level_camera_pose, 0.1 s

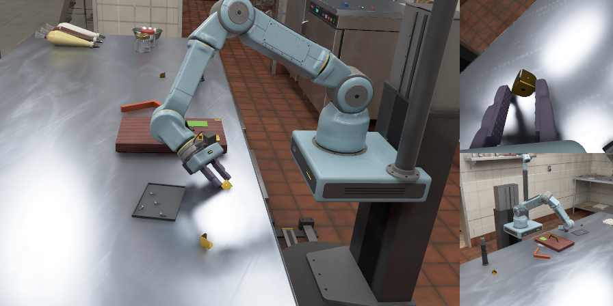R 9 570 1030, 70 58 -42, -53 2 -85, 30. Base. Camera 586, 3 43 90, 100 -7 0
R502642508570558458447502415030 B500500500

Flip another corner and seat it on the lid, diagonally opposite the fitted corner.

R502641508570558458447502415024
